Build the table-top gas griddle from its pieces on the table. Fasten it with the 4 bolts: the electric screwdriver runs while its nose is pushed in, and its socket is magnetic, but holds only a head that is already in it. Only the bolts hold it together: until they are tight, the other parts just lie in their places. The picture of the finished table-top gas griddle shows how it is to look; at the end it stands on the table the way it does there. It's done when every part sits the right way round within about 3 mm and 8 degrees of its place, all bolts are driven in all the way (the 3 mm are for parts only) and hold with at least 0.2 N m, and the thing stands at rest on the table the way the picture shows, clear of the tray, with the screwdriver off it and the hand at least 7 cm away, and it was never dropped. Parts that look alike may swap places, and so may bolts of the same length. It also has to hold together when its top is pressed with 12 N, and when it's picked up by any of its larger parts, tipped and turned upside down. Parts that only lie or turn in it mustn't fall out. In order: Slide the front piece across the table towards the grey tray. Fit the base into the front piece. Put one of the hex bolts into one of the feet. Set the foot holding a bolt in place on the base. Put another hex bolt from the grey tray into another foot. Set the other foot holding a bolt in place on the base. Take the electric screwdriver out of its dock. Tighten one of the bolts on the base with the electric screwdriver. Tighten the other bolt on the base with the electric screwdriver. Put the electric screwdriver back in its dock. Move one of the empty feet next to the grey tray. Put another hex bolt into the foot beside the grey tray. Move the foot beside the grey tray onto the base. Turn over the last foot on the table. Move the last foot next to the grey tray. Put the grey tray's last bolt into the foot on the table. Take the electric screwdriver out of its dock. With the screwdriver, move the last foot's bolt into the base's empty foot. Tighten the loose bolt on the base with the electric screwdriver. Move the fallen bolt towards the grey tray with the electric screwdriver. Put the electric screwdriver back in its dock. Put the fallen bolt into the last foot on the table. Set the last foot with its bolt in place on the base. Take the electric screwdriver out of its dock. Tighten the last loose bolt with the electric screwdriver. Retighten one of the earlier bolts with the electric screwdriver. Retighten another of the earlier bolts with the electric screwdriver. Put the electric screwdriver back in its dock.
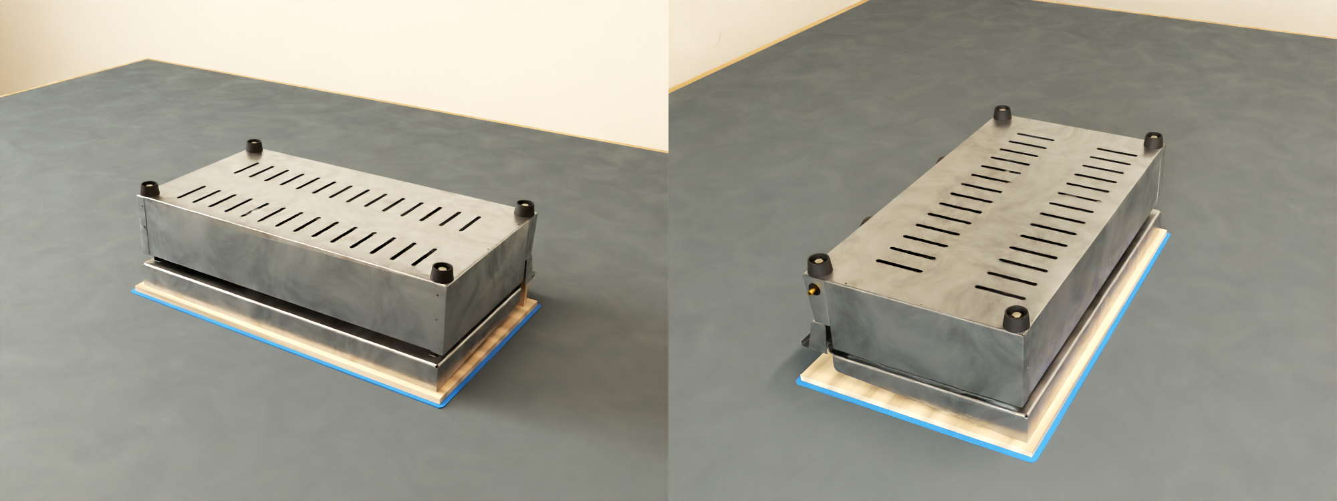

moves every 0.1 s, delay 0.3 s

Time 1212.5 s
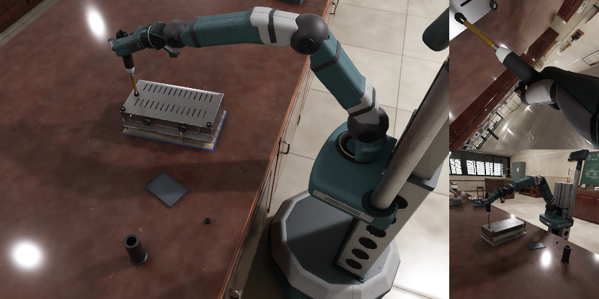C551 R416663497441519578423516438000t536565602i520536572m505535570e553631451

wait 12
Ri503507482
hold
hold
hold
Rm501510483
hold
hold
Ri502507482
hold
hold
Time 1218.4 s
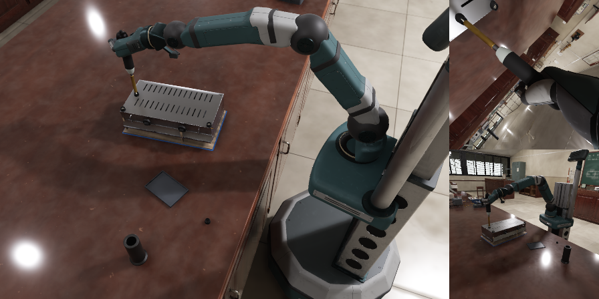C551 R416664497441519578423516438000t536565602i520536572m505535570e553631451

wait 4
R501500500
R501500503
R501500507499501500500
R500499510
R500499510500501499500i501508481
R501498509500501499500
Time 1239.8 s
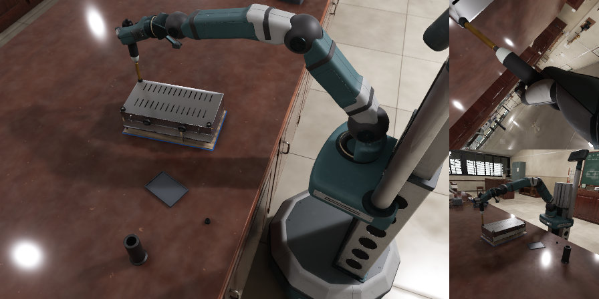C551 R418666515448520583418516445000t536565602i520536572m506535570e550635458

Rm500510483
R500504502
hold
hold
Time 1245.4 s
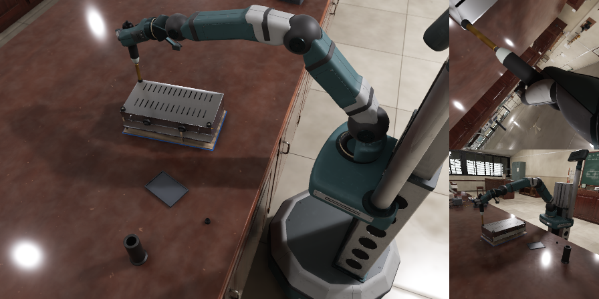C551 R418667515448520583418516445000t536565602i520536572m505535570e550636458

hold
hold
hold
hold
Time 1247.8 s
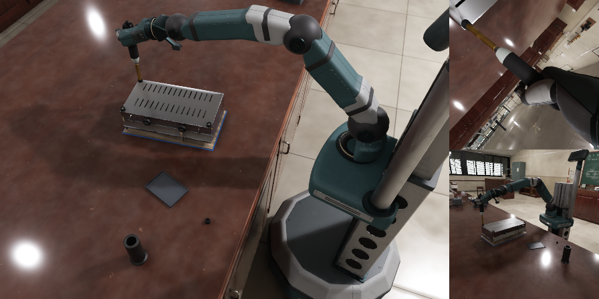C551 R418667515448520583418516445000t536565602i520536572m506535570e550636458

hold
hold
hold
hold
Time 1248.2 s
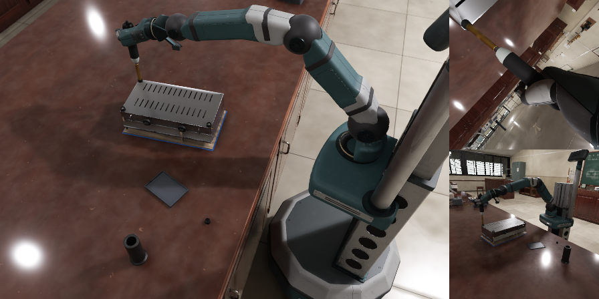C551 R418667515448520583418516445000t536565602i520536572m506535570e550636458

hold
hold
hold
hold
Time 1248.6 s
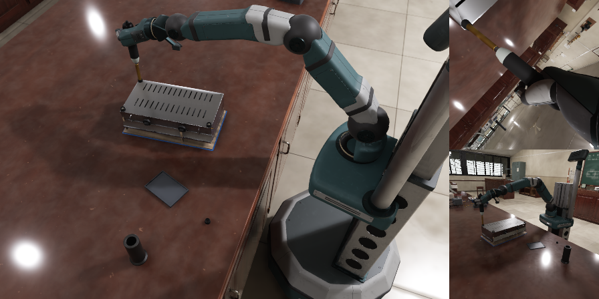C551 R418667515448520583418516445000t536565602i520536572m506535570e550636458

hold
hold
hold
hold
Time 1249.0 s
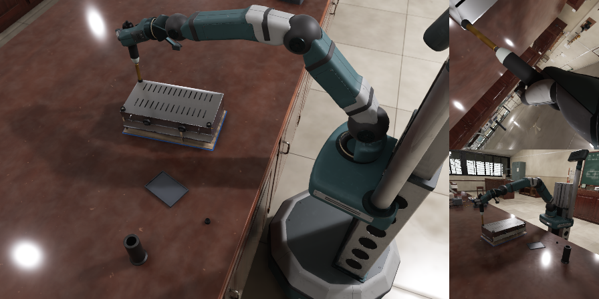C551 R418667515448520583418516445000t536565602i520536572m506535570e550636458

hold
hold
hold
hold
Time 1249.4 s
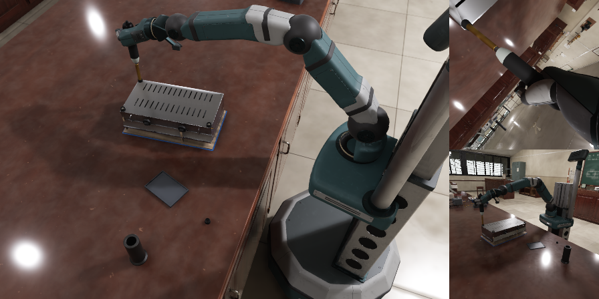C551 R418667515448520583418516445000t536565602i520536572m506535570e550636458

hold
hold
hold
R500500501
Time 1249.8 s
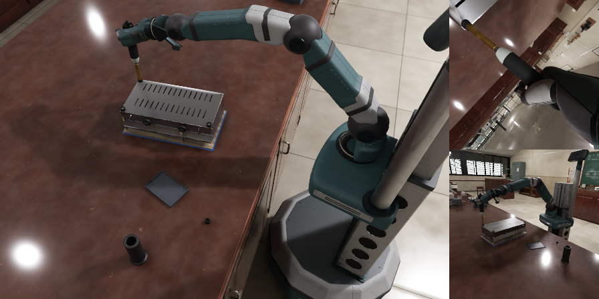C551 R418667515448520583418516445000t536565602i520536572m506535570e550636458

R500495500
R500489499
R500483499
R502477499m501510483
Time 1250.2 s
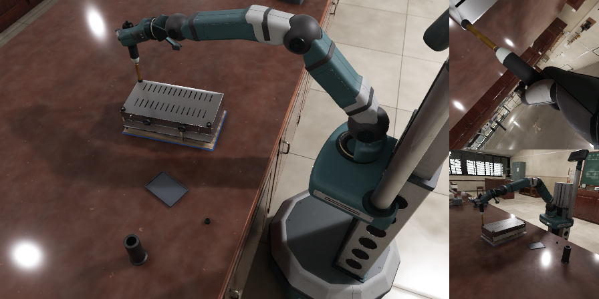C551 R418666515448520583418516445000t536565602i520536572m506535570e550635458

R502480500
R501488500
hold
hold
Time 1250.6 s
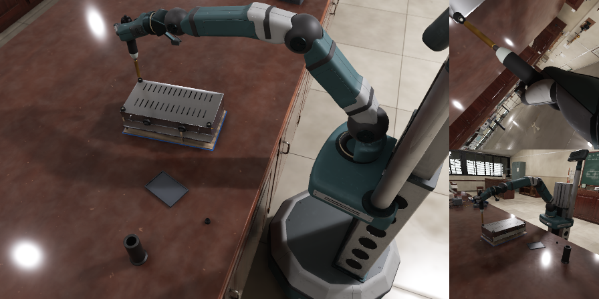C551 R418660515448519583418516445000t536565602i520536572m506535570e551634457

hold
hold
Rm500510483
hold
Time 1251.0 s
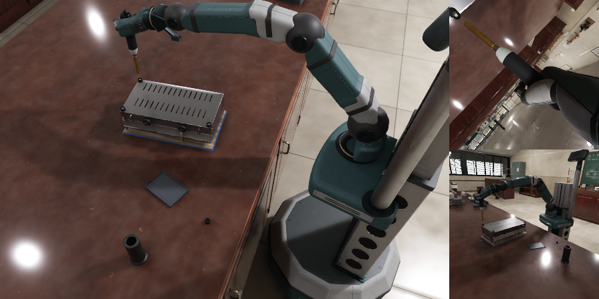C551 R418658515448519583418516445000t536565602i520536572m506535570e551634457

Ri503508482
hold
hold
hold
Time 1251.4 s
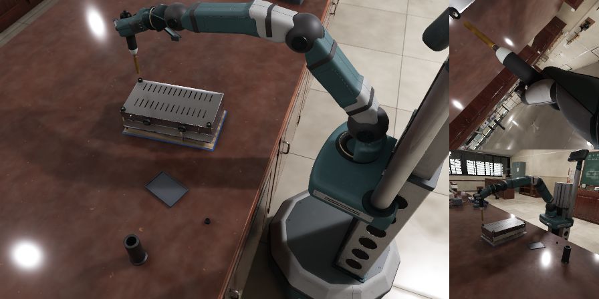C551 R418658515448519583418516445000t536565602i520536572m505535570e551634457

hold
hold
hold
hold
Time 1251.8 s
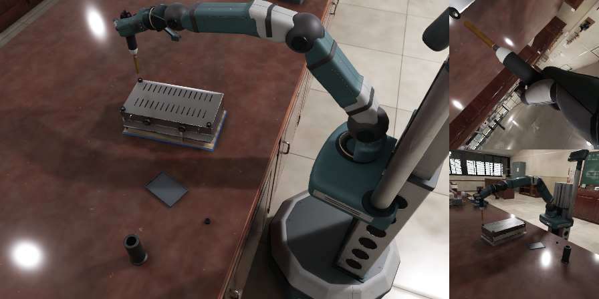C551 R418658515448519583418516445000t536565602i520536572m505535570e551634457

Ri502508482
hold
hold
hold
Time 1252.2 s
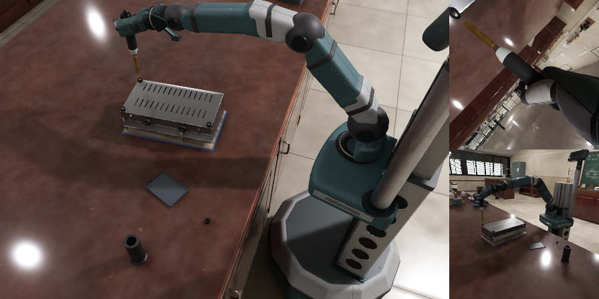C551 R418658515448519583418516445000t536565602i520536572m505535570e551634457

hold
hold
hold
hold
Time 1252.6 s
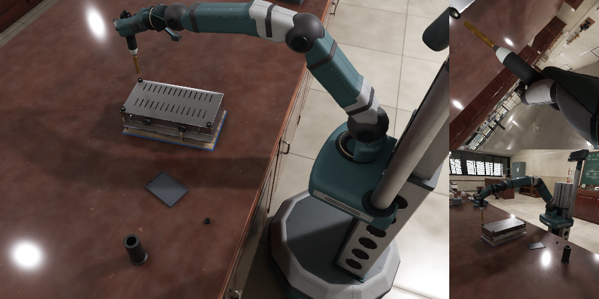C551 R418658515448519583418516445000t536565601i520536572m505535570e551634457

hold
hold
hold
hold
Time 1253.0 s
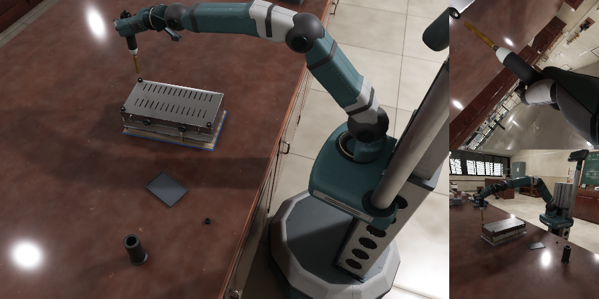C551 R418658515448519583418516445000t536565601i520536572m505535570e551634457

hold
hold
hold
hold
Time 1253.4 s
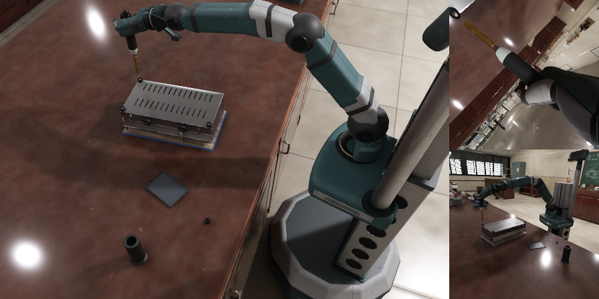C551 R418658515448519583418516445000t536565601i520536572m505535570e551634457

hold
hold
Ri501508482
hold
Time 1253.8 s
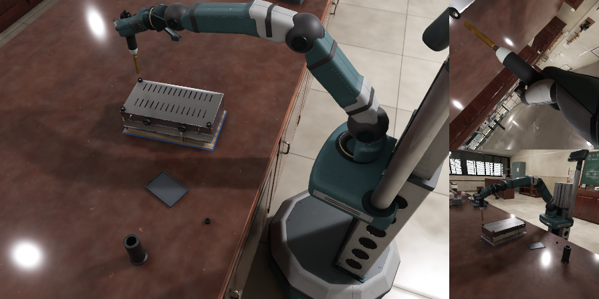C551 R418658515448519583418516445000t536565601i520536572m505535570e551634457

hold
hold
hold
hold
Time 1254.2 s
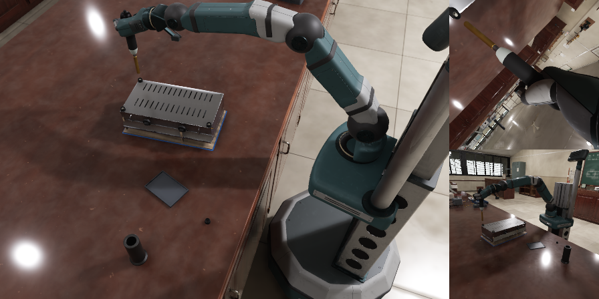C551 R418658515448519583418516445000t536565602i519536572m505535570e551634457

Ri502507481
hold
hold
hold
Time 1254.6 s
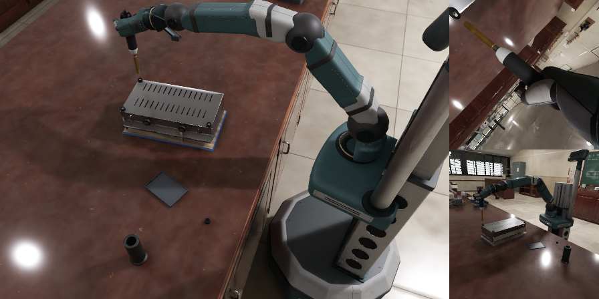C551 R418658515448519583418516445000t536565602i519536572m505535570e551634457

Rm501510483
hold
hold
hold
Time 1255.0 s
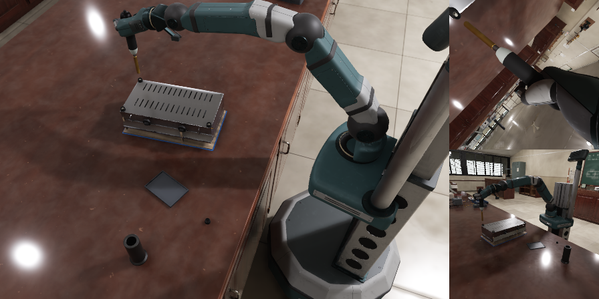C551 R418658515448519583418516445000t536565602i519536572m505535570e551634457

hold
Ri503507482
hold
hold
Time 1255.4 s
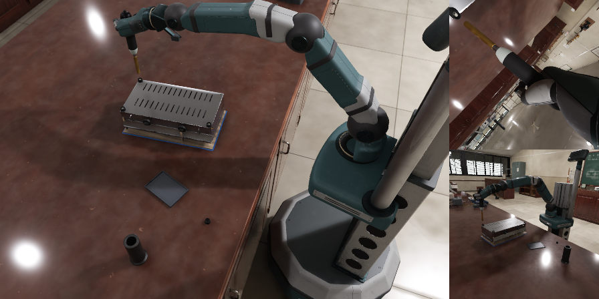C551 R418658515448519583418516445000t536565602i519536572m506535570e551634457

hold
hold
hold
hold
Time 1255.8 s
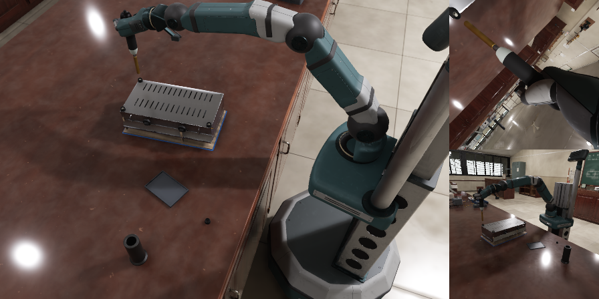C551 R418658515448519583418516445000t536565601i520536572m506535570e551634457

hold
Ri502508482
hold
hold
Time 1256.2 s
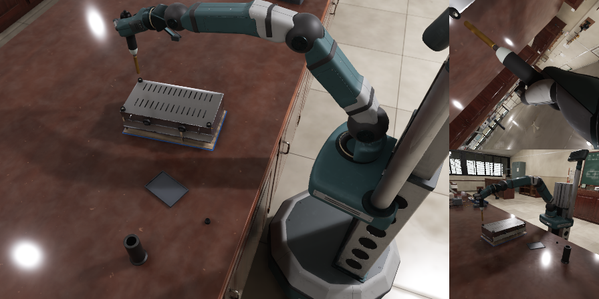C551 R418658515448519583418516445000t536565601i520536572m506535570e551634457

hold
hold
hold
hold
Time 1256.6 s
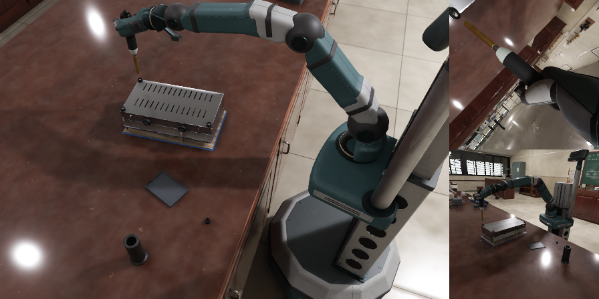C551 R418658515448519583418516445000t536565601i520536572m506535570e551634457

hold
hold
hold
hold
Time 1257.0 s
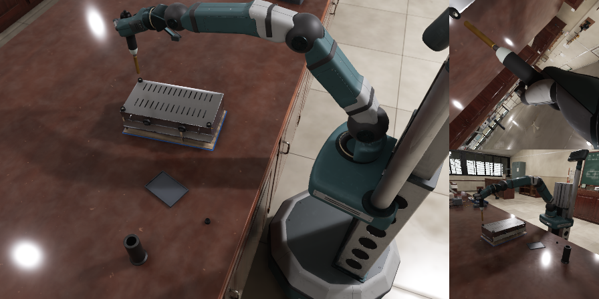C551 R418658515448519583418516445000t536565601i520536572m506535570e551634457

hold
Ri501508481
Rm500510483
hold
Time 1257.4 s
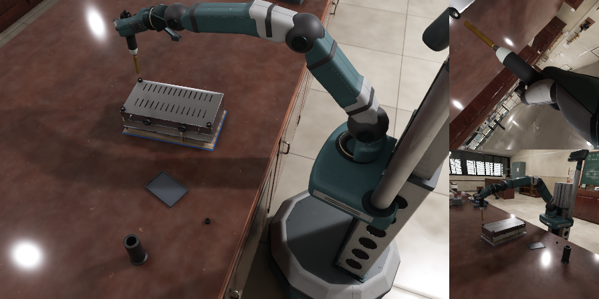C551 R418658515448519583418516445000t536565601i520536572m506535570e551634457

hold
hold
hold
hold
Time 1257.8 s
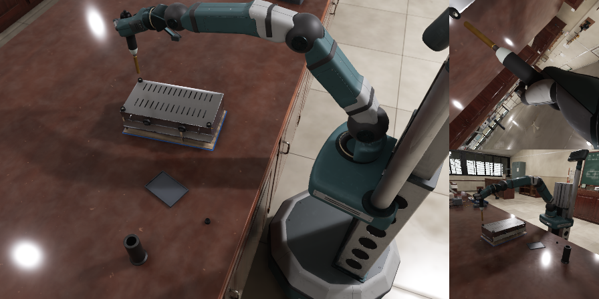C551 R418658515448519583418516445000t536565602i519536572m505535570e551634457

Ri502508482
hold
hold
hold
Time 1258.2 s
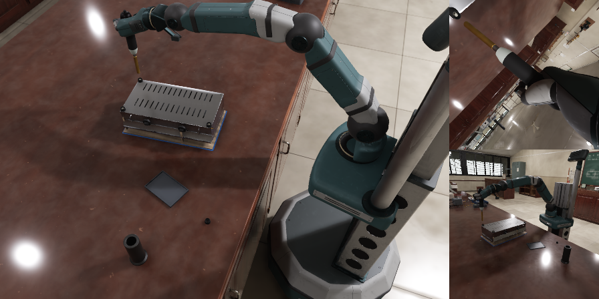C551 R418658515448519583418516445000t536565602i519536572m505535570e551634457

hold
hold
hold
Ri503507481
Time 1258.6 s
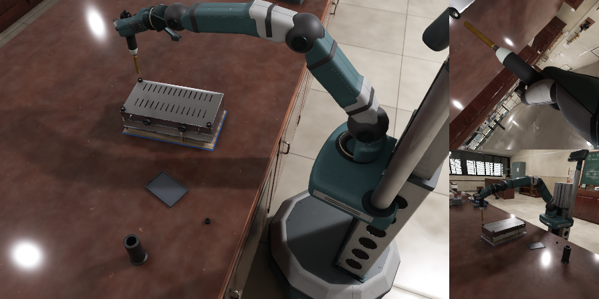C551 R418658515448519583418516445000t536565602i519536572m505535570e551634457

hold
hold
hold
hold
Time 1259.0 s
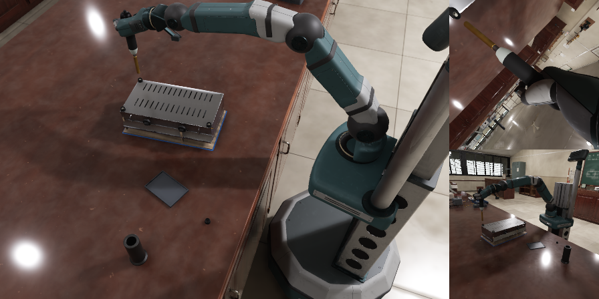C551 R418658515448519583418516445000t536565602i520536572m505535570e551634457

hold
hold
hold
hold
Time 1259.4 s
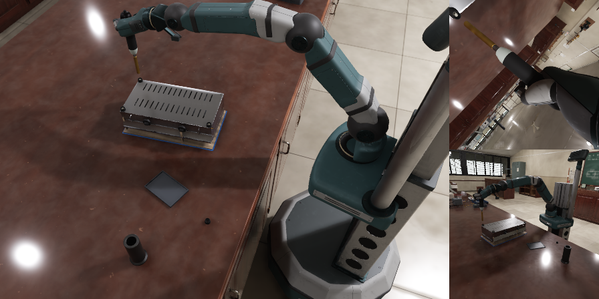C551 R418658515448519583418516445000t536565602i520536572m505535570e551634457

hold
hold
Ri502508482
hold
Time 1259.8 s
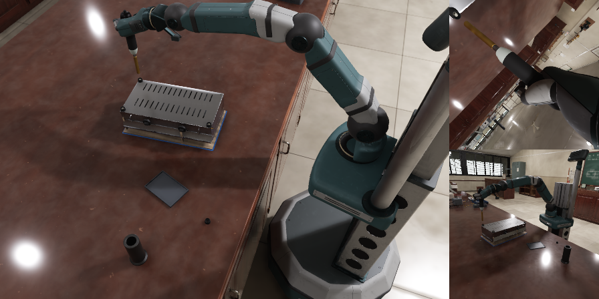C551 R418658515448519583418516445000t536565602i520536572m505535570e551634457

hold
Rm501509483
hold
hold
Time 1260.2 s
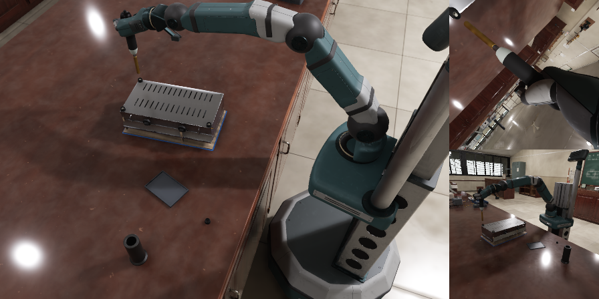C551 R418658515448519583418516445000t536565601i520536572m505535570e551634457

hold
hold
hold
hold
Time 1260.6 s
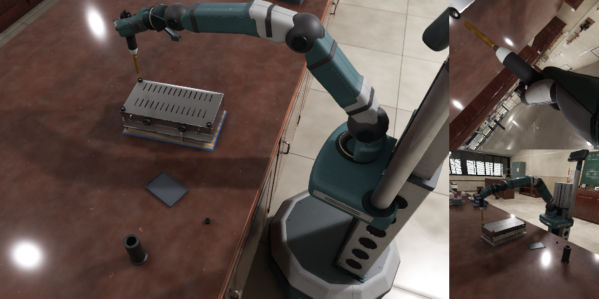C551 R418658515448519583418516445000t536565601i520536572m506535570e551634457

hold
hold
hold
hold
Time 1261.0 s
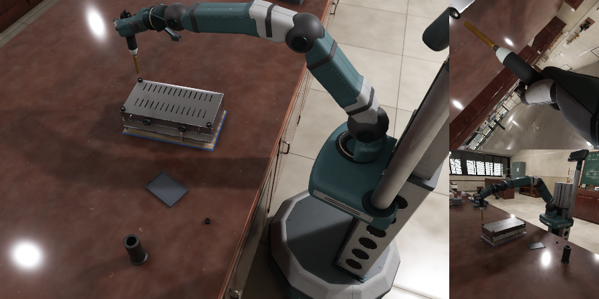C551 R418658515448519583418516445000t536565601i520536572m506535570e551634457

hold
hold
hold
hold
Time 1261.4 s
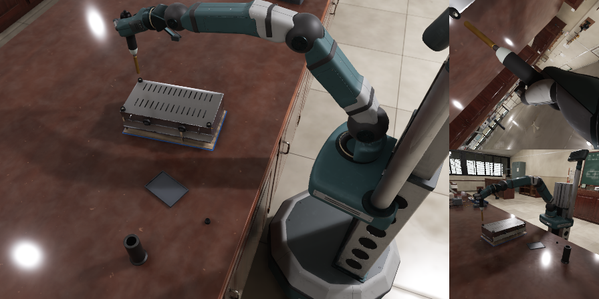C551 R418658515448519583418516445000t536565601i520536572m506535570e551634457

hold
hold
hold
hold
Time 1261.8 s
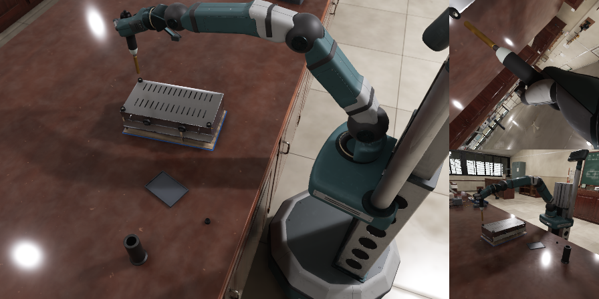C551 R418658515448519583418516445000t536565601i520536572m506535570e551634457

hold
hold
hold
hold
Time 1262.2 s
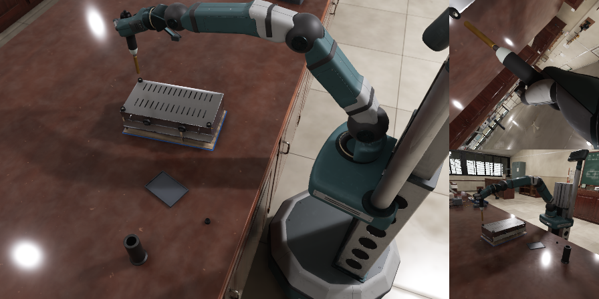C551 R418658515448519583418516445000t536565601i520536572m506535570e551634457

hold
hold
hold
hold
